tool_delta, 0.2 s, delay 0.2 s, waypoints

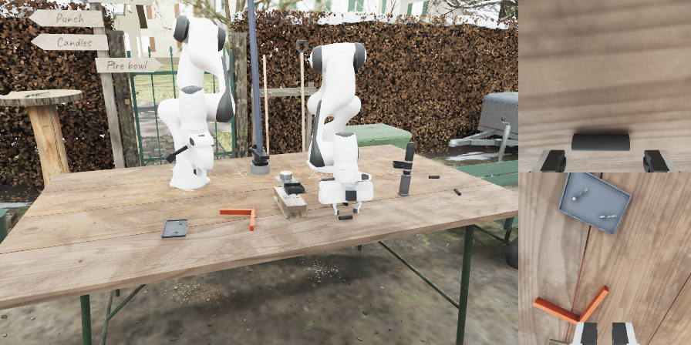R -215 387 1076, 0 100 0, -53 0 85, 12. L 320 543 1086, 5 97 -25, 98 0 19, 62. Camera 575, 0 34 94, 100 0 0

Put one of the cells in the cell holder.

R500500500 L501497508500496501500
